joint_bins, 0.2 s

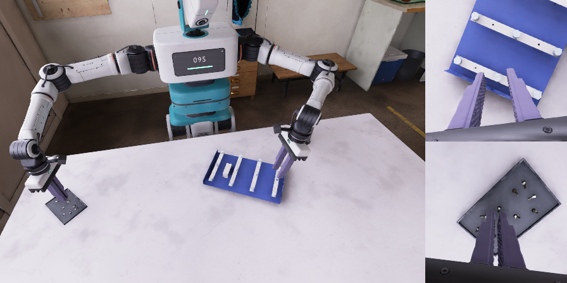R joints 92 79 -113 73 -83 70 -89, 405 -598 36, 0 0 -100, 99 -15 0, 6. L joints 73 55 -78 96 -89 79 -48, 484 239 84, 2 -25 -97, -100 -5 -1, 33. Torso joints 333. Base. Camera 1037 -87 801, -73 10 -68, 17 98 -4

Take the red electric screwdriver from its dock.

128 128 128 128 128 128 128 16 133 135 132 128 135 137 147 78 128 128 128 128
